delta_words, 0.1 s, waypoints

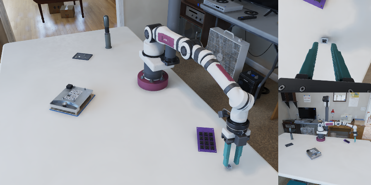R 323 683 525, 3 98 -19, 98 0 19, 30. Camera 721, 0 59 81, 100 0 0

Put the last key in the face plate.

R left 2 down 15 near 1 cw 1
